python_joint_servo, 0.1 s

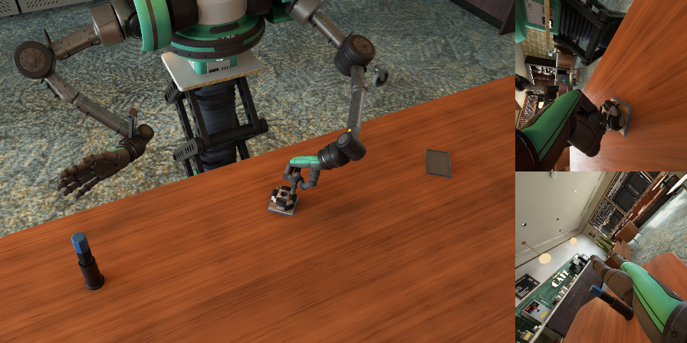R joints -5 83 -46 128 135 104 33, 375 -441 963, 98 -17 5, -17 -98 8, 49, tips 69 88 86, 34 146 93, 5 157 98, -23 148 93, -49 124 82. L joints 65 28 -76 67 -67 80 35, 479 37 823, 20 -51 -84, 95 30 4, 0, tips 21 -44 81, 17 -49 125, 7 -44 74, -10 -40 66, -23 -39 60. Torso joints 279. Base. Camera 1259 -472 1810, -64 32 -70, 44 90 2
right.servo_j([-0.092, 1.442, -0.811, 2.227, 2.359, 1.808, 0.583])
right.gripper.move(0.049)
right.move_thumb(0.069, 0.088, 0.086)
right.move_index(0.034, 0.146, 0.093)
right.move_middle(0.005, 0.157, 0.098)
right.move_ring(-0.023, 0.148, 0.093)
right.move_little(-0.049, 0.124, 0.082)
left.servo_j([1.142, 0.487, -1.330, 1.172, -1.173, 1.404, 0.615])
left.gripper.move(0.000)
left.move_thumb(0.021, -0.044, 0.081)
left.move_index(0.017, -0.049, 0.125)
left.move_middle(0.007, -0.044, 0.074)
left.move_ring(-0.010, -0.040, 0.066)
left.move_little(-0.023, -0.039, 0.060)
torso.move(0.279)
base.move(0.000, 0.000, 0.000)

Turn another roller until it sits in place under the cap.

right.gripper.move(0.048)
right.move_thumb(0.068, 0.089, 0.086)
right.move_index(0.034, 0.146, 0.094)
right.move_middle(0.005, 0.157, 0.097)
right.move_little(-0.050, 0.124, 0.082)
left.servo_j([1.131, 0.532, -1.329, 1.255, -1.175, 1.386, 0.648])
left.move_thumb(0.020, -0.044, 0.081)
left.move_index(0.017, -0.048, 0.125)
left.move_ring(-0.010, -0.040, 0.065)
